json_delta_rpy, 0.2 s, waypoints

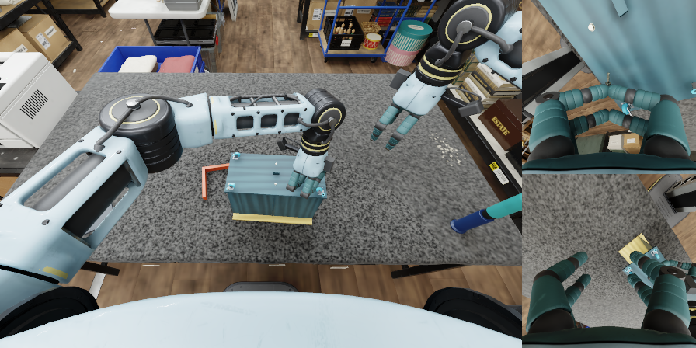R 453 -295 1103, 0 0 -100, -70 71 0, 56, tips 19 -36 131, 19 36 131, -19 36 131, -19 -36 131. L 377 -118 965, -25 -1 -97, 78 -59 -20, 0, tips 19 5 109, 19 -7 110, -19 -5 109, -19 6 109. Base. Head 0 58. Camera 123 -2 1452, 53 0 -85, 0 -100 0

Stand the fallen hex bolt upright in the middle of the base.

{"right": {"position": {"x": 0.0, "y": -0.1, "z": 0.0}, "thumb": {"thumb_x": 0.0, "thumb_y": -0.2, "thumb_z": 0.0}, "index": {"index_x": 0.0, "index_y": 0.3, "index_z": 0.0}, "middle": {"middle_x": 0.0, "middle_y": 0.4, "middle_z": 0.0}, "ring": {"ring_x": 0.0, "ring_y": 0.1, "ring_z": 0.0}}, "left": {"position": {"x": -5.2, "y": -6.0, "z": 3.2}, "thumb": {"thumb_x": 0.0, "thumb_y": -3.7, "thumb_z": -2.4}, "index": {"index_x": 0.0, "index_y": 6.6, "index_z": -4.6}, "middle": {"middle_x": 0.0, "middle_y": 5.5, "middle_z": -3.5}, "ring": {"ring_x": 0.0, "ring_y": -5.2, "ring_z": -3.4}}}
